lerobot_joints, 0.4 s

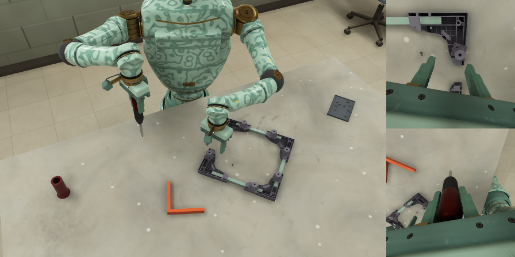R joints 114 39 -78 96 152 -137 -17, 521 -199 282, 0 0 -100, -80 -60 0, 32. L joints 84 17 -70 81 113 -125 -119, 564 76 91, 0 0 -100, -66 -75 0, 56. Torso joints 229. Base. Camera 1340 -66 1086, -66 5 -75, 7 100 0
{"right_j1.pos": 113.6, "right_j2.pos": 39.4, "right_j3.pos": -78.4, "right_j4.pos": 95.6, "right_j5.pos": 152.4, "right_j6.pos": -136.9, "right_j7.pos": -16.6, "right_grip.pos": 29, "left_j1.pos": 83.8, "left_j2.pos": 17.0, "left_j3.pos": -69.8, "left_j4.pos": 81.2, "left_j5.pos": 113.2, "left_j6.pos": -125.3, "left_j7.pos": -118.6, "left_grip.pos": 51, "t1.pos": 228.9, "forward.pos": 0.0, "left.pos": 0.0, "turn_left.pos": 0.0}

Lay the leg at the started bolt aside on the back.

{"right_j1.pos": 113.7, "right_j2.pos": 39.3, "right_j3.pos": -78.4, "right_j4.pos": 95.6, "right_j5.pos": 152.5, "right_j6.pos": -136.9, "right_j7.pos": -16.5, "right_grip.pos": 0, "left_j1.pos": 84.7, "left_j2.pos": 14.1, "left_j3.pos": -70.4, "left_j4.pos": 80.0, "left_j5.pos": 114.1, "left_j6.pos": -126.0, "left_j7.pos": -119.2, "left_grip.pos": 51, "t1.pos": 229.0, "forward.pos": 0.0, "left.pos": 0.0, "turn_left.pos": 0.0}
